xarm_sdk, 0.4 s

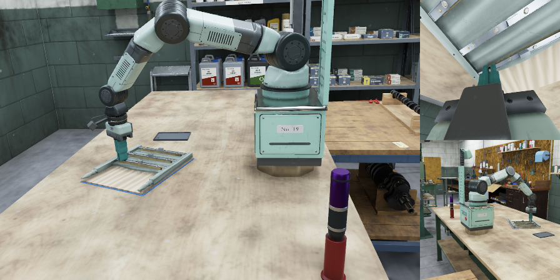R 564 20 801, -1 0 -100, -77 64 1, 5. Camera 81 1213 1284, 13 -93 -33, -99 -12 -5
arm.set_servo_cartesian([563.6, 19.6, 800.9, 179.6, -0.3, -129.9])
arm.set_gripper_position(45)

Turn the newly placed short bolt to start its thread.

arm.set_servo_cartesian([564.8, 20.1, 799.9, 179.9, -0.2, -172.8])
arm.set_gripper_position(53)
